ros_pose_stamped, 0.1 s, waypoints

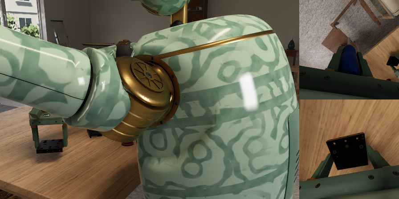R 579 -26 57, 0 0 -100, 80 60 0, 80. L 503 361 321, 0 1 -100, 50 -87 -1, 34. Base. Camera -102 581 427, 44 -86 -25, -89 -46 0
right_pose: {position: {x: 0.5792, y: -0.0256, z: 0.0574}, orientation: {x: -0.448, y: -0.894, z: 0.001, w: 0.002}}
right_gripper: {position: 0.0796}
left_pose: {position: {x: 0.5032, y: 0.3606, z: 0.3206}, orientation: {x: -0.967, y: -0.256, z: -0.003, w: 0.006}}
left_gripper: {position: 0.0344}
base: {forward: 0.0000, left: 0.0000, turn_left: 0.000}

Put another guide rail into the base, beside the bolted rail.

right_pose: {position: {x: 0.5677, y: -0.0034, z: 0.0936}, orientation: {x: -0.452, y: -0.892, z: 0.002, w: 0.003}}
right_gripper: {position: 0.0694}
left_pose: {position: {x: 0.5025, y: 0.3604, z: 0.3220}, orientation: {x: -0.967, y: -0.256, z: 0.000, w: -0.003}}
left_gripper: {position: 0.0001}
base: {forward: 0.0000, left: 0.0002, turn_left: 0.000}
